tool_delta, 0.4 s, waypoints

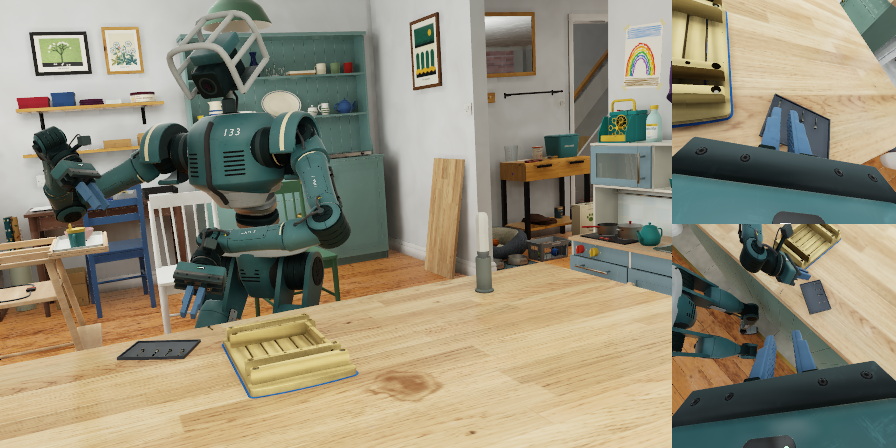R -588 144 1444, 59 77 -25, -23 -15 -96, 24. L -348 372 1249, -14 56 -82, -98 -21 2, 11. Base. Camera 447, -1 16 99, 100 8 0

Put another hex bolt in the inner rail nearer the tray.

R500500500 L475498524506508525500 B500500500
